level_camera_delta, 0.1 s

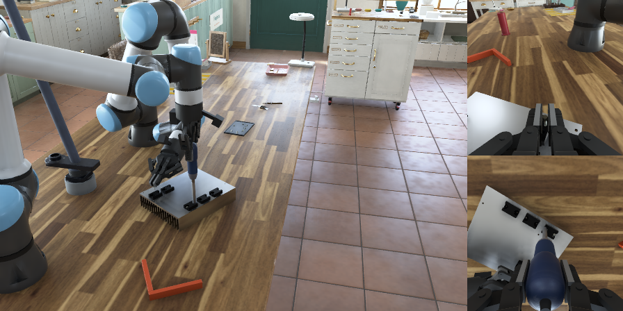R -122 545 1094, 0 100 -1, -22 -1 -97, 34. L -245 682 1166, -36 37 -86, -92 3 40, 6. Camera 781, 0 46 89, 100 0 0

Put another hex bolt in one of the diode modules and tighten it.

R500483499499500500490 L510502524501504489498
